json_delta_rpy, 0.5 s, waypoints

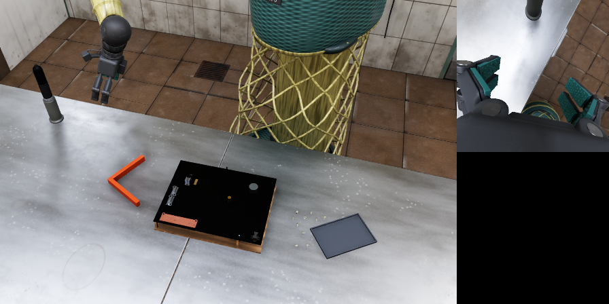R 619 -352 872, 19 -28 -94, -84 -55 0, 112. Base. Camera 1246 665 1762, -54 -43 -73, -62 78 0

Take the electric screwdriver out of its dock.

{"arm": {"position": {"x": 49.5, "y": -41.2, "z": 33.8}, "rotation": {"roll": -9.6, "pitch": -6.3, "yaw": 7.0}, "grip": 0.71}}
